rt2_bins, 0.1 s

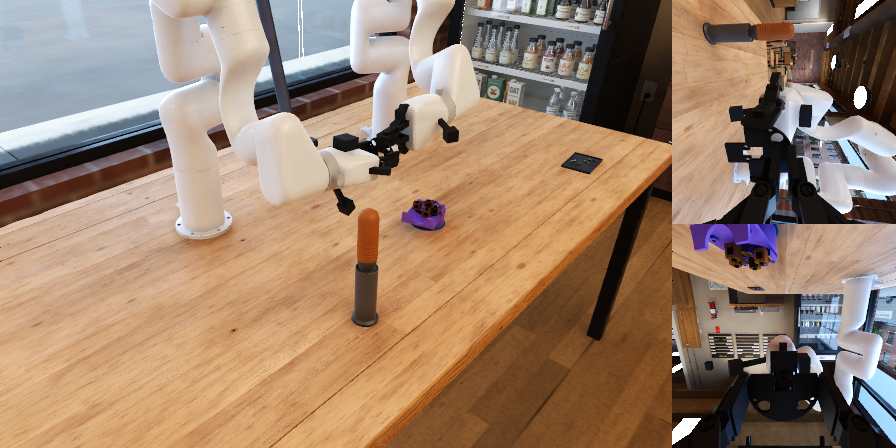R 368 -100 195, 0 99 -10, -100 0 0, 68. L 368 -62 222, -3 -99 -11, 0 -11 99, 7. Camera 1011 -902 645, -59 62 -51, 73 69 0

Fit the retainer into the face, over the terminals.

0 128 128 128 128 128 128 9 128 128 128 128 128 128 255
